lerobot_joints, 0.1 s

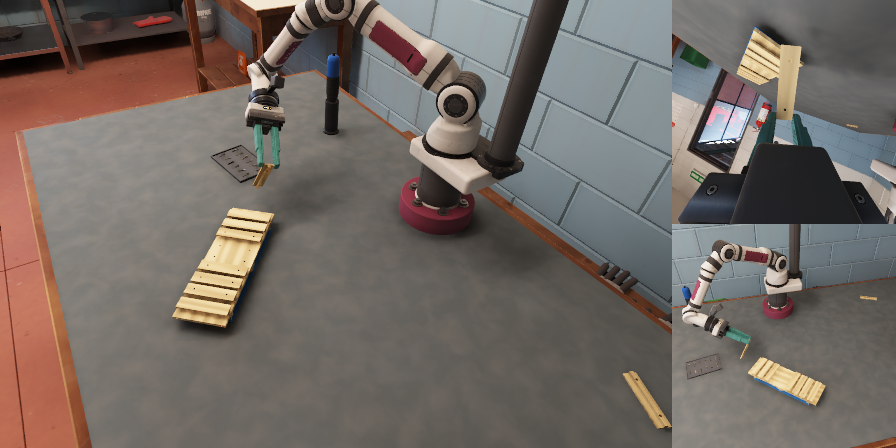R joints 58 57 84 12 111 -22, 333 -193 132, 35 84 -41, -93 25 -27, 22. Camera 667 580 685, -42 -63 -66, -85 53 4
{"j1.pos": 58.1, "j2.pos": 56.6, "j3.pos": 84.0, "j4.pos": 12.2, "j5.pos": 110.8, "j6.pos": -22.3, "grip.pos": 28}

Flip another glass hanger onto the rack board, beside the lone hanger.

{"j1.pos": 49.1, "j2.pos": 48.2, "j3.pos": 88.2, "j4.pos": 12.1, "j5.pos": 97.7, "j6.pos": -18.4, "grip.pos": 20}
